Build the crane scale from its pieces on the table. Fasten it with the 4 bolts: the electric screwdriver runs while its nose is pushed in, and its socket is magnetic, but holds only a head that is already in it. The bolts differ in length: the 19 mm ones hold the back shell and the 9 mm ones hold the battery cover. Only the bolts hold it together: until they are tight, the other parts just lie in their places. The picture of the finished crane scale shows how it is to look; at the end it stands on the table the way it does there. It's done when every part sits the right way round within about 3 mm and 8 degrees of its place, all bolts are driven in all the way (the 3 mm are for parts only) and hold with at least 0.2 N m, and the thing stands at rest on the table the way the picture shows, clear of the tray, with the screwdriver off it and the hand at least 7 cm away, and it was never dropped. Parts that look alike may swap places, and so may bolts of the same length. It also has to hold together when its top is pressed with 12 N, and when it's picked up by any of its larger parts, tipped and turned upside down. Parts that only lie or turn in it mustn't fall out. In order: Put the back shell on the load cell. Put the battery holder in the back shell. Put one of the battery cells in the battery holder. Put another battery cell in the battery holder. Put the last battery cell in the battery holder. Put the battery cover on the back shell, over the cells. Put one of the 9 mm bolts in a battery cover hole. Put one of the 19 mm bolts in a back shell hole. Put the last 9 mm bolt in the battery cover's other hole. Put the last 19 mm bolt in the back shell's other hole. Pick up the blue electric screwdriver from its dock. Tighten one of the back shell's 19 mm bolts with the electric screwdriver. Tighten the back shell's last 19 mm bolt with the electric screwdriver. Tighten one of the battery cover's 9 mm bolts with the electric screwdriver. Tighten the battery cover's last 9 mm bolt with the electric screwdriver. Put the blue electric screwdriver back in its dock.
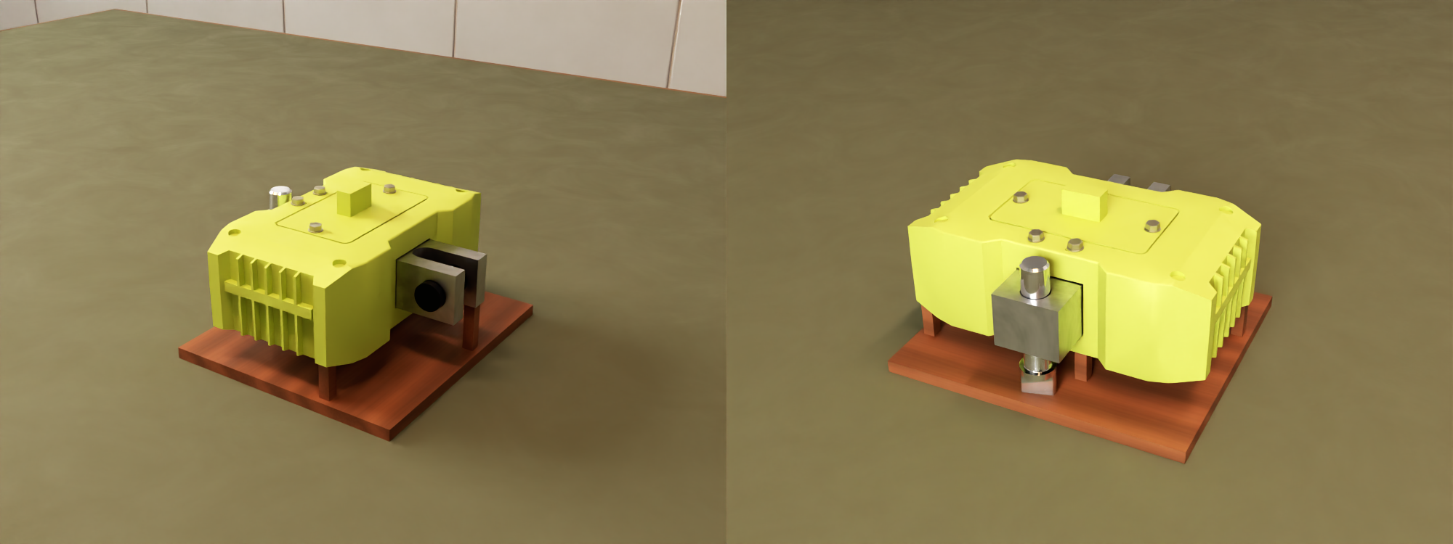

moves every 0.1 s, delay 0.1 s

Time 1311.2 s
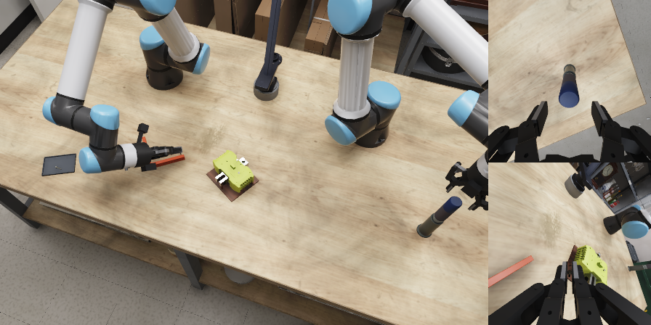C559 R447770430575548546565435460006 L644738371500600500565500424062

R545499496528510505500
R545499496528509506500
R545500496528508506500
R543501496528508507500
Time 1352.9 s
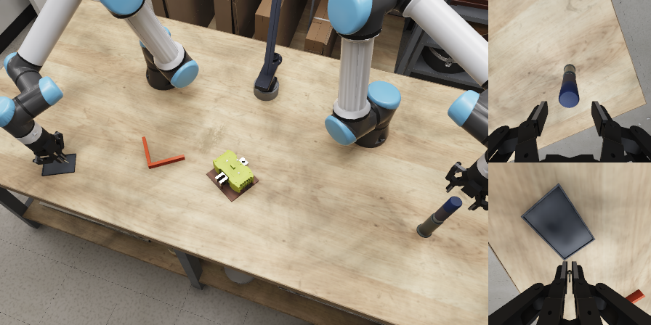C559 R346783430521598507551483584006 L644738370500600500565500424062

R553490497511513487500
R552492497513513488500
R552492497514513489500
R554492498515513490500
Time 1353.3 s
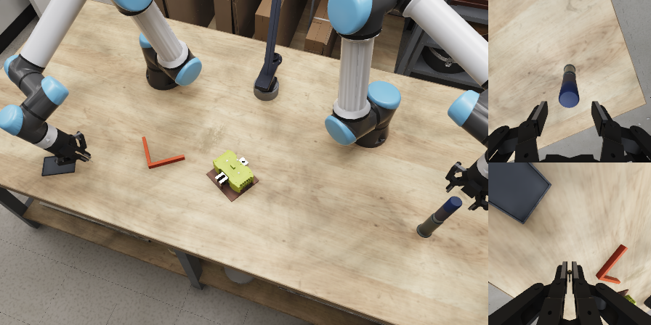C559 R369779429539591517562461568006 L644738370500600500565500424062

R556491499516513491500
R556491499518513492500
R555491498519512493500
R555492498520512494500
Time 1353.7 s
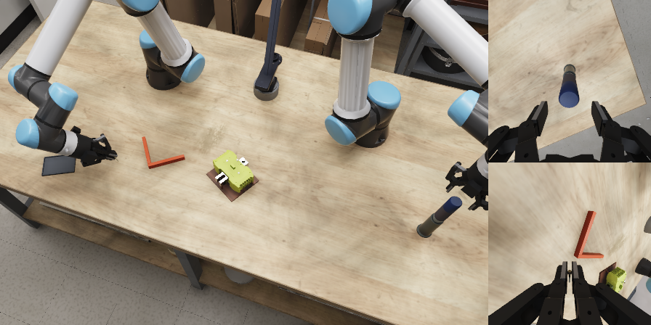C559 R393775428553580529567440543006 L644738370500600500565500424062

R554493498521511496500
R553494497522511496500
R555495497523511497500
R555496497523510499500
